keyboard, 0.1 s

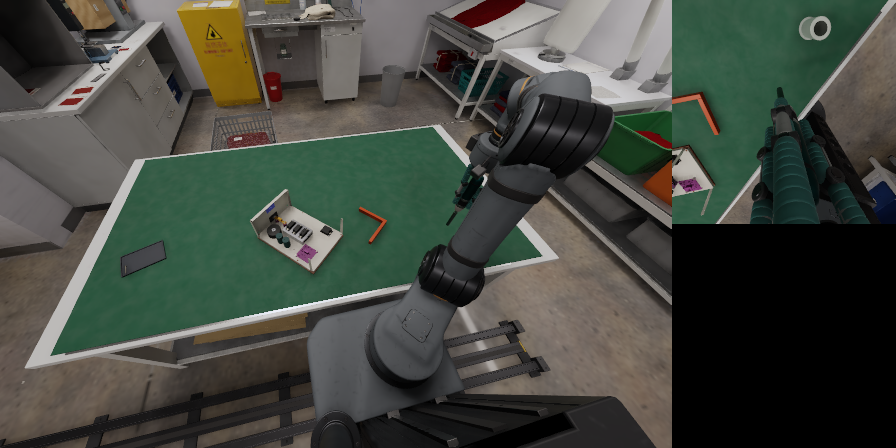R 392 505 469, -1 100 -1, 100 1 -5, 30. Base. Camera 766, 0 80 60, 100 0 0

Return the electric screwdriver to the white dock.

> d23 f2 w3 x29
